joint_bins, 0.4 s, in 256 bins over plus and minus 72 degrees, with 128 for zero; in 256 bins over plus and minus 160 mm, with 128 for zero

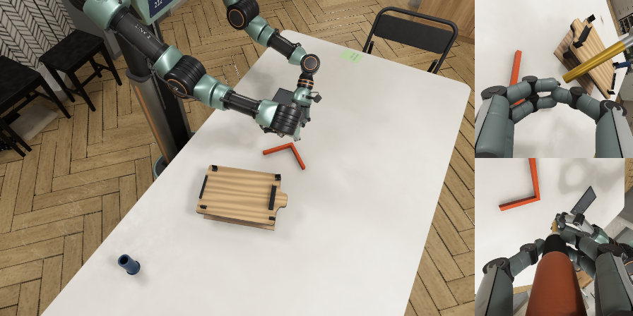R joints 43 -4 48 35 -95 -130, 602 -59 258, -11 60 -79, -67 54 51, 18, tips 0 -18 145, 12 16 146, -12 18 145. L joints 28 -4 46 50 -68 48, 582 17 155, 16 -76 -63, -51 -61 60, 0, tips 0 5 129, 12 -4 130, -12 -3 130. Torso joints 900. Base. Camera 828 -720 1088, -32 45 -83, 86 52 -5

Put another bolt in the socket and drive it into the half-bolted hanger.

128 127 126 128 129 127 6 128 128 128 128 128 128 128 128 128 128 128 129 128 128 128 1 128 128 128 128 128 128 128 128 128 128 128 128 128
